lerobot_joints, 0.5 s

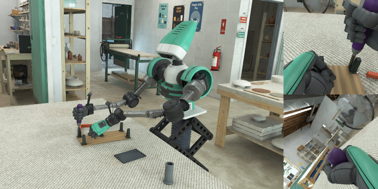R joints 42 14 -20 61 122 -43 -10, 660 -41 183, 0 100 7, 99 0 13, 0, tips 35 63 103, 20 35 71, 6 36 68, -9 33 63, -22 32 60. L joints 76 28 -92 87 24 -40 117, 611 -36 52, 17 -61 -77, -97 -25 -1, 0, tips 21 -44 81, 17 -48 125, 6 -43 74, -10 -40 66, -22 -39 60. Torso joints 227. Base. Camera 1073 1365 686, -48 -84 -25, -88 48 5
{"right_j1.pos": 42.4, "right_j2.pos": 13.8, "right_j3.pos": -20.1, "right_j4.pos": 61.5, "right_j5.pos": 122.2, "right_j6.pos": -43.3, "right_j7.pos": -10.0, "right_grip.pos": 0, "right_thumb_x.pos": 35.5, "right_thumb_y.pos": 62.7, "right_thumb_z.pos": 103.3, "right_index_x.pos": 19.7, "right_index_y.pos": 35.3, "right_index_z.pos": 71.3, "right_middle_x.pos": 5.6, "right_middle_y.pos": 36.2, "right_middle_z.pos": 68.2, "right_ring_x.pos": -9.2, "right_ring_y.pos": 32.7, "right_ring_z.pos": 62.7, "right_little_x.pos": -22.1, "right_little_y.pos": 31.7, "right_little_z.pos": 59.6, "left_j1.pos": 75.6, "left_j2.pos": 28.3, "left_j3.pos": -92.0, "left_j4.pos": 87.3, "left_j5.pos": 24.2, "left_j6.pos": -40.4, "left_j7.pos": 116.6, "left_grip.pos": 0, "left_thumb_x.pos": 20.6, "left_thumb_y.pos": -43.9, "left_thumb_z.pos": 80.5, "left_index_x.pos": 17.1, "left_index_y.pos": -48.2, "left_index_z.pos": 124.6, "left_middle_x.pos": 5.7, "left_middle_y.pos": -43.5, "left_middle_z.pos": 73.9, "left_ring_x.pos": -9.6, "left_ring_y.pos": -39.9, "left_ring_z.pos": 66.0, "left_little_x.pos": -22.2, "left_little_y.pos": -39.2, "left_little_z.pos": 59.8, "t1.pos": 227.2, "forward.pos": 0.0, "left.pos": 0.0, "turn_left.pos": 0.0}

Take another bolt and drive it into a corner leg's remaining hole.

{"right_j1.pos": 42.1, "right_j2.pos": 13.9, "right_j3.pos": -20.5, "right_j4.pos": 61.2, "right_j5.pos": 122.5, "right_j6.pos": -43.3, "right_j7.pos": -11.2, "right_grip.pos": 0, "right_thumb_x.pos": 34.2, "right_thumb_y.pos": 64.9, "right_thumb_z.pos": 102.2, "right_index_x.pos": 21.3, "right_index_y.pos": 45.4, "right_index_z.pos": 54.4, "right_middle_x.pos": 7.1, "right_middle_y.pos": 45.2, "right_middle_z.pos": 57.1, "right_ring_x.pos": -10.6, "right_ring_y.pos": 44.6, "right_ring_z.pos": 54.6, "right_little_x.pos": -22.8, "right_little_y.pos": 42.6, "right_little_z.pos": 49.4, "left_j1.pos": 75.6, "left_j2.pos": 28.2, "left_j3.pos": -92.1, "left_j4.pos": 87.1, "left_j5.pos": 24.3, "left_j6.pos": -40.4, "left_j7.pos": 116.5, "left_grip.pos": 0, "left_thumb_x.pos": 20.6, "left_thumb_y.pos": -44.0, "left_thumb_z.pos": 80.6, "left_index_x.pos": 16.5, "left_index_y.pos": -49.0, "left_index_z.pos": 125.1, "left_middle_x.pos": 5.7, "left_middle_y.pos": -43.5, "left_middle_z.pos": 74.0, "left_ring_x.pos": -9.6, "left_ring_y.pos": -39.9, "left_ring_z.pos": 66.1, "left_little_x.pos": -22.2, "left_little_y.pos": -39.2, "left_little_z.pos": 59.8, "t1.pos": 227.0, "forward.pos": 0.1, "left.pos": -0.1, "turn_left.pos": 0.0}
